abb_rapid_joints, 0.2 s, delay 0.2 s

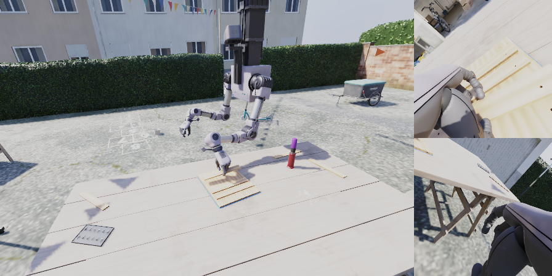R joints 3 6 108 34 -72 -34, 496 -210 68, 12 13 -98, 79 59 17, 32, tips 15 14 110, 24 78 111, 5 44 74, -11 40 66, -27 37 59. L joints 15 6 83 -30 -103 89, 454 410 56, -5 -5 -100, 12 -99 4, 19, tips 15 -24 109, 23 -70 109, 5 -45 63, -12 -43 56, -28 -40 51. Torso joints 467. Base. Camera 887 1286 734, -33 -85 -41, -92 39 -5
T_ROB_R: MoveAbsJ [2.9,6.2,107.6,33.9,-71.8,-33.8], vmax, fine, tool0;
T_ROB_R: g_MoveTo 32.0;
T_ROB_R: Set_thumb [15.0,13.9,109.6];
T_ROB_R: Set_index [23.7,78.1,111.0];
T_ROB_R: Set_middle [5.0,43.6,74.1];
T_ROB_R: Set_ring [-11.3,39.8,65.8];
T_ROB_R: Set_little [-27.0,37.4,59.5];
T_ROB_L: MoveAbsJ [15.1,5.6,82.9,-29.5,-103.1,88.6], vmax, fine, tool0;
T_ROB_L: g_MoveTo 18.8;
T_ROB_L: Set_thumb [15.2,-23.6,108.8];
T_ROB_L: Set_index [23.0,-70.0,109.2];
T_ROB_L: Set_middle [5.0,-44.7,62.7];
T_ROB_L: Set_ring [-11.8,-43.5,55.5];
T_ROB_L: Set_little [-27.7,-40.0,50.9];
Set_torso [467.3];
Set_base [0.0,0.0,0.0];

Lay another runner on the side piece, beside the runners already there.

T_ROB_R: MoveAbsJ [3.0,6.2,107.5,34.0,-71.8,-33.8], vmax, fine, tool0;
T_ROB_R: g_MoveTo 32.2;
T_ROB_R: Set_thumb [15.2,13.7,109.7];
T_ROB_R: Set_index [23.4,78.3,111.0];
T_ROB_R: Set_middle [5.0,43.6,74.0];
T_ROB_R: Set_ring [-11.5,39.8,65.9];
T_ROB_R: Set_little [-27.0,37.4,59.6];
T_ROB_L: MoveAbsJ [15.1,4.7,79.8,-33.1,-100.8,95.4], vmax, fine, tool0;
T_ROB_L: g_MoveTo 3.6;
T_ROB_L: Set_thumb [18.2,-37.7,103.6];
T_ROB_L: Set_index [22.0,-55.2,102.2];
T_ROB_L: Set_middle [5.0,-44.8,62.6];
T_ROB_L: Set_ring [-11.6,-43.6,55.6];
T_ROB_L: Set_little [-27.5,-40.1,50.8];
Set_base [-0.1,0.2,0.0];
